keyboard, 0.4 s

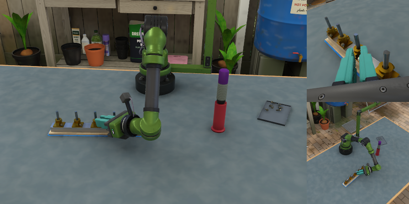R -176 613 944, -75 28 60, 62 -1 78, 12. Camera 668, 0 50 87, 100 1 0

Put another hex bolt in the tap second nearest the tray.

> d42 r13 s33 k1 q7 l6 z3
